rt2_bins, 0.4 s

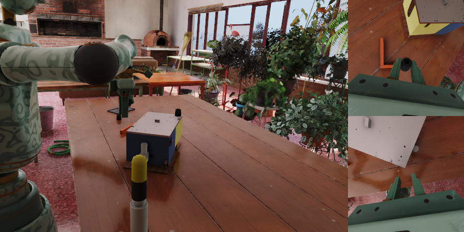R 428 -199 203, 0 0 -100, 0 -100 0, 30. L 535 151 152, 14 -54 -83, -84 -51 19, 26. Base. Camera 237 -1055 459, 39 87 -29, 92 -39 4

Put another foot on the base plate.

0 128 128 128 128 128 128 187 150 62 146 94 88 124 255 128 128 128
